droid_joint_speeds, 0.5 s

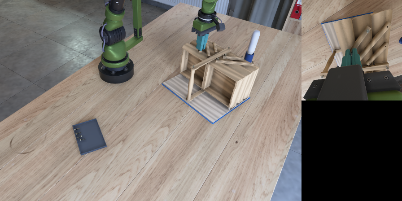R joints 13 16 44 102 -33 80 -152, 347 162 954, -3 1 -100, 29 96 0, 6. Camera 708 -728 1533, -41 59 -69, 82 57 1

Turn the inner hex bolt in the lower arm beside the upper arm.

[-0.19, -0.07, -0.23, 0.04, 0.08, -0.07, 1.48, 1.00]
